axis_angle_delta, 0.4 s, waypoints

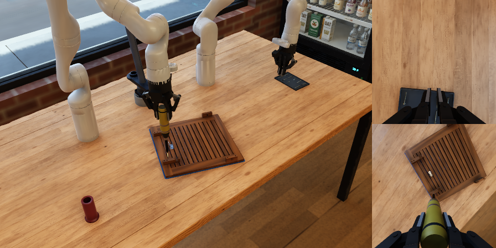R 431 -179 1007, 1 2 -100, 79 61 2, 33. L 321 589 839, 0 -16 -99, -100 -2 1, 11. Camera 1337 -752 1770, -64 47 -61, 62 79 -4

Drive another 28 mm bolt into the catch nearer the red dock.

right position: -0.1 -0.2 -0.8; rotation: -0.96 0.12 0.24 0.1; gripper: 2.3
left position: -1.0 4.4 -3.4; rotation: 1.00 0.04 0.01 8.8
